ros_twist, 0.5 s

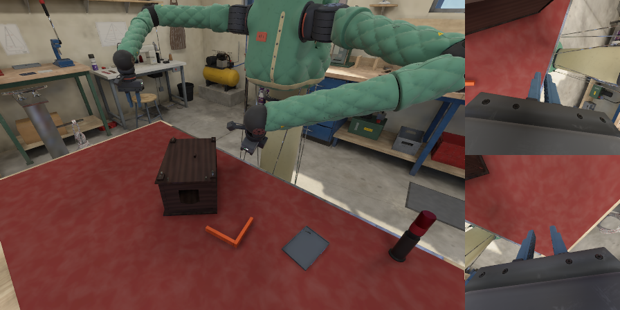R 675 -435 1042, 0 0 -100, 70 -71 0, 30. L 565 214 993, -40 -36 -84, -88 -11 46, 8. Base. Camera 1141 603 1434, -63 -53 -56, -65 76 1

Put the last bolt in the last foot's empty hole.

right_twist: {linear: {x: 0.000, y: 0.001, z: 0.000}, angular: {x: 0.00, y: 0.00, z: 0.00}}
right_gripper: {position: 0.030}
left_twist: {linear: {x: 0.000, y: 0.102, z: -0.009}, angular: {x: 0.18, y: 0.18, z: 0.66}}
left_gripper: {position: 0.009}
cmd_vel: {linear: {x: 0.000, y: 0.000}, angular: {z: 0.000}}
